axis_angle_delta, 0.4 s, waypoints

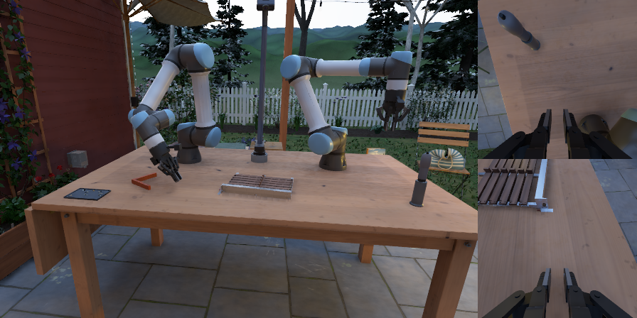R 524 -335 75, 6 53 -84, 99 -10 1, 19. L 338 573 290, -1 0 -100, -13 -99 0, 18. Camera 1563 52 470, -95 -11 -28, -12 99 1

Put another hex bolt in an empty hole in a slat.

right position: 3.3 -14.1 -0.3; rotation: 1.00 -0.07 0.06 9.9; gripper: 1.7
left position: 0.0 0.0 0.0; rotation: 0.89 0.45 0.01 0.1
